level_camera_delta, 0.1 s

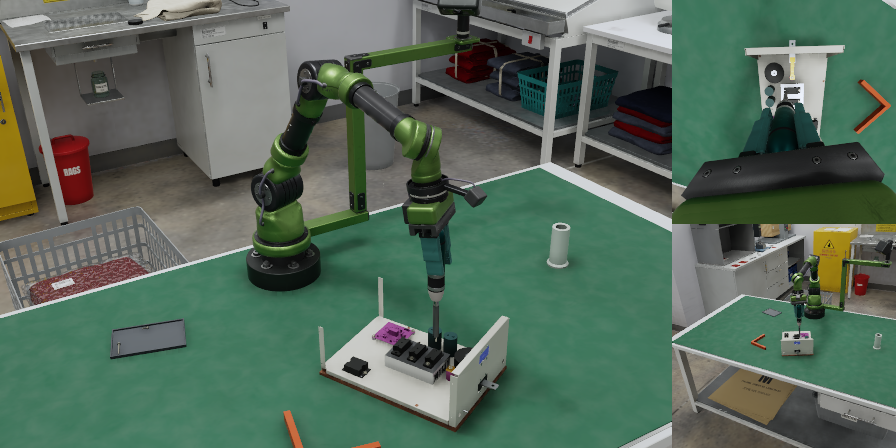R 149 666 1132, 14 99 -7, -44 0 -90, 30. Camera 905, -2 46 89, 100 4 0

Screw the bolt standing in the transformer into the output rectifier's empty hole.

R502508500500500500490
